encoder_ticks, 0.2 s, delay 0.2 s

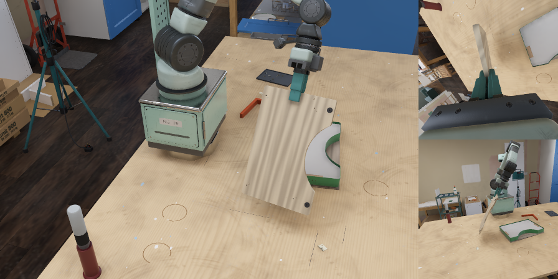R joints -51 30 -66 117 -4 48 4, 382 -147 1096, -7 -49 -87, 21 84 -50, 8. Camera 557 -1236 1749, -30 76 -58, 94 34 -5
1470,2384,1300,3381,1998,2596,2097,8

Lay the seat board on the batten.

1279,2348,1287,3399,1960,2629,2181,0
